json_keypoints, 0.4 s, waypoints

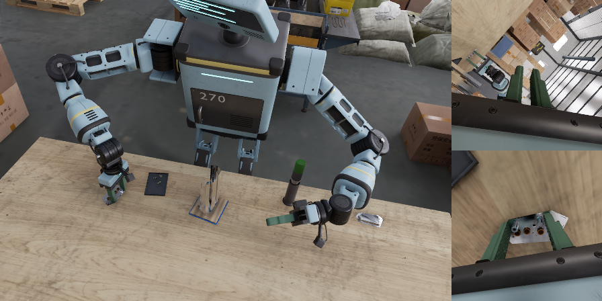R 367 -340 15, 0 0 -100, 98 -18 0, 54. L 513 214 212, 37 -93 -10, 50 11 86, 13. Base. Camera 1119 129 1007, -73 -8 -67, -18 98 8
{"right": {"points": [366.6, -340.4, 134.7, 330.3, -333.4, 14.7, 402.8, -346.4, 14.7]}, "left": {"points": [469.0, 325.5, 223.1, 521.0, 216.2, 225.5, 504.7, 212.7, 197.5]}, "base": [0.0, 0.0, 0.000]}

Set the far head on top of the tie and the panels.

{"right": {"points": [366.5, -340.5, 134.9, 333.4, -334.1, 14.9, 399.6, -345.9, 14.9]}, "left": {"points": [468.7, 325.3, 223.0, 520.7, 216.0, 225.5, 504.4, 212.4, 197.6]}, "base": [0.1, -0.1, 0.000]}
